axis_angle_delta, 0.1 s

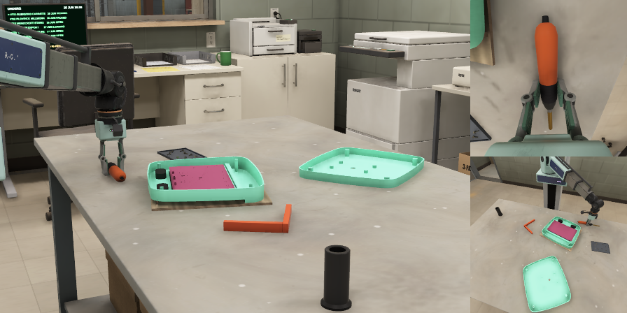R 479 517 18, -1 -2 -100, -100 1 1, 29. Base. Camera 56 -1239 473, 40 89 -23, 91 -41 -1

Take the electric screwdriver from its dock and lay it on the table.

position: 0.0 0.0 -0.1; gripper: 4.5
base: 0.0 0.0 0.0
